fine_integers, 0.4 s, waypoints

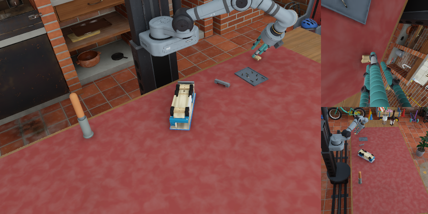R 339 424 42, -57 -4 -82, -37 -88 30, 42. Base. Camera 1435 -639 906, -72 29 -63, 46 88 -13
33881,42442,4171,27539,-6726,-8545,4188,0,0,0

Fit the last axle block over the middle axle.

34175,42868,2548,27600,-6756,-8521,4192,0,-7,-1
